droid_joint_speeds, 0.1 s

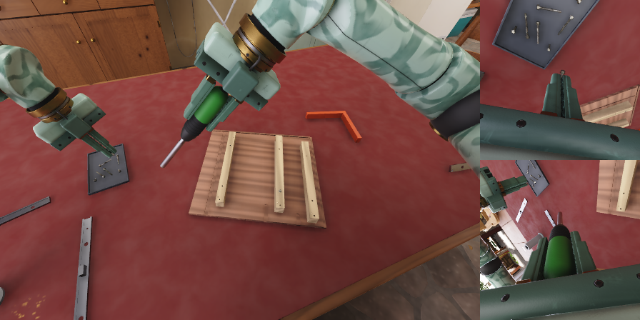R joints 98 28 -62 107 -108 91 57, 491 16 997, -1 64 -77, -9 -76 -64, 30. L joints 99 51 -82 88 -111 98 47, 586 255 848, 0 -30 -95, 66 -71 23, 2. Torso joints 184. Base. Head -8 50. Camera 216 -10 1210, 64 -9 -77, -13 -99 0

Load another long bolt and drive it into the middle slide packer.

[0.00, 0.00, 0.00, 0.00, 0.00, 0.00, 0.00, 0.82, -0.10, 0.09, 0.09, 0.25, 0.21, -0.23, -0.91, 1.00, 0.000, 0.000, 0.000, 0.00, 0.00, 0.00]
